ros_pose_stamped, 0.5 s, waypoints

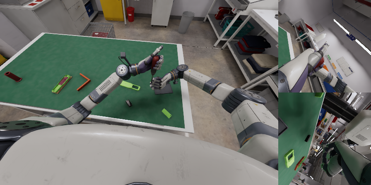R 498 -4 146, 13 97 -19, -99 13 -3, 0, tips 18 40 106, 22 52 107, 7 45 63, -10 43 56, -22 41 51. L 480 -66 337, -33 -92 21, -94 33 -7, 0, tips 65 -96 79, 21 -39 81, 5 -35 74, -11 -28 64, -28 -42 74. Base. Head 9 60. Camera 116 10 658, 49 8 -87, 15 -99 0
right_pose: {position: {x: 0.4977, y: -0.0037, z: 0.1462}, orientation: {x: -0.516, y: 0.573, z: 0.411, w: 0.486}}
right_gripper: {position: 0.0000}
right_thumb: {thumb_x: 0.0177, thumb_y: 0.0403, thumb_z: 0.1056}
right_index: {index_x: 0.0223, index_y: 0.0523, index_z: 0.1070}
right_middle: {middle_x: 0.0068, middle_y: 0.0451, middle_z: 0.0628}
right_ring: {ring_x: -0.0099, ring_y: 0.0432, ring_z: 0.0563}
right_little: {little_x: -0.0221, little_y: 0.0415, little_z: 0.0513}
left_pose: {position: {x: 0.4802, y: -0.0660, z: 0.3367}, orientation: {x: 0.343, y: -0.528, z: 0.468, w: 0.620}}
left_gripper: {position: 0.0000}
left_thumb: {thumb_x: 0.0645, thumb_y: -0.0964, thumb_z: 0.0790}
left_index: {index_x: 0.0212, index_y: -0.0391, index_z: 0.0805}
left_middle: {middle_x: 0.0047, middle_y: -0.0346, middle_z: 0.0744}
left_ring: {ring_x: -0.0112, ring_y: -0.0285, ring_z: 0.0641}
left_little: {little_x: -0.0280, little_y: -0.0418, little_z: 0.0742}
base: {forward: 0.0000, left: 0.0000, turn_left: 0.000}
head: {pan: 0.151, tilt: 1.047}

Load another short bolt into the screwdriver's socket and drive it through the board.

right_pose: {position: {x: 0.4973, y: -0.0037, z: 0.1467}, orientation: {x: -0.516, y: 0.573, z: 0.411, w: 0.486}}
right_thumb: {thumb_x: 0.0198, thumb_y: 0.0465, thumb_z: 0.1025}
right_index: {index_x: 0.0210, index_y: 0.0450, index_z: 0.1019}
right_middle: {middle_x: 0.0068, middle_y: 0.0451, middle_z: 0.0634}
right_ring: {ring_x: -0.0099, ring_y: 0.0433, ring_z: 0.0561}
right_little: {little_x: -0.0217, little_y: 0.0412, little_z: 0.0516}
left_pose: {position: {x: 0.4800, y: -0.0658, z: 0.3374}, orientation: {x: 0.344, y: -0.530, z: 0.467, w: 0.619}}
left_thumb: {thumb_x: 0.0642, thumb_y: -0.0959, thumb_z: 0.0799}
left_index: {index_x: 0.0217, index_y: -0.0393, index_z: 0.0759}
left_middle: {middle_x: 0.0048, middle_y: -0.0360, middle_z: 0.0700}
left_ring: {ring_x: -0.0112, ring_y: -0.0296, ring_z: 0.0607}
left_little: {little_x: -0.0280, little_y: -0.0418, little_z: 0.0728}
base: {forward: 0.0000, left: 0.0002, turn_left: 0.000}
head: {pan: 0.148, tilt: 1.046}
